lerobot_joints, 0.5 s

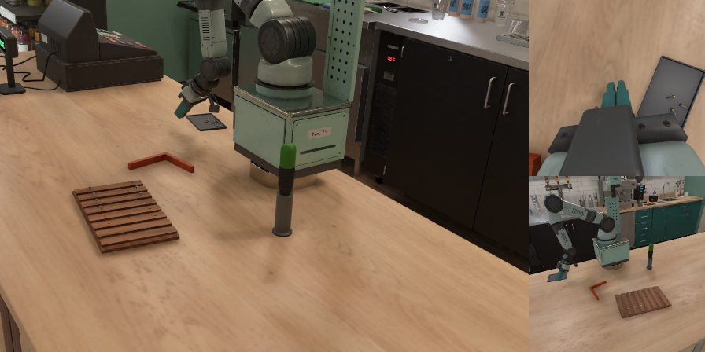R joints 84 55 0 135 -13 -48 -4, 84 -457 58, 23 -57 -79, -93 -38 0, 6. Camera 1018 1282 736, -54 -73 -41, -82 57 6
{"j1.pos": 83.5, "j2.pos": 54.8, "j3.pos": -0.2, "j4.pos": 135.2, "j5.pos": -13.1, "j6.pos": -47.6, "j7.pos": -3.6, "grip.pos": 6}

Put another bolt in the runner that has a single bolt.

{"j1.pos": 76.3, "j2.pos": 51.1, "j3.pos": 2.6, "j4.pos": 133.9, "j5.pos": -20.7, "j6.pos": -32.8, "j7.pos": -7.1, "grip.pos": 0}
